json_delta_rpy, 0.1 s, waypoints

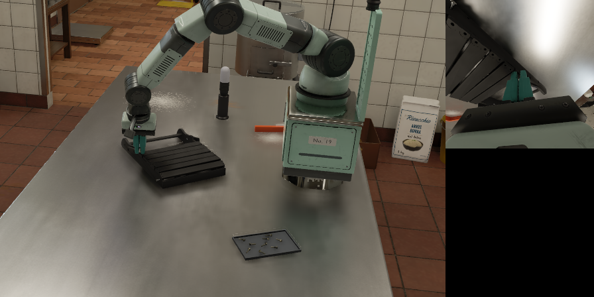R 526 62 63, 3 -30 -95, 99 11 0, 6. Camera 143 1740 874, 7 -90 -42, -99 -11 6

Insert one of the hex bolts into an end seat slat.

{"arm": {"position": {"x": 0.0, "y": 0.0, "z": -4.0}, "rotation": {"roll": 0.3, "pitch": 0.3, "yaw": 0.1}}}
